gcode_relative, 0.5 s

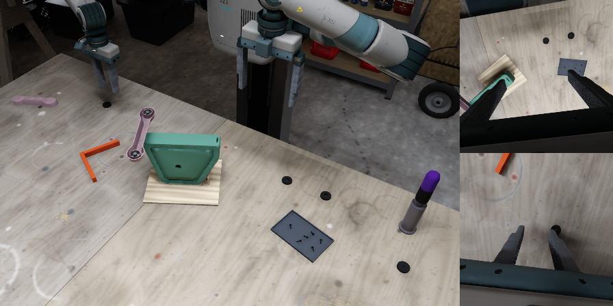R 466 -316 127, 0 0 -100, 0 -100 0, 50. L 499 301 361, -1 0 -100, 0 100 0, 128. Base. Camera 1268 665 976, -61 -37 -70, -53 85 0

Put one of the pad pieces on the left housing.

T1 G91 G1 X-10.0 Y-47.7 Z-56.5
T2 G91 G1 X0.0 Y-0.4 Z0.1
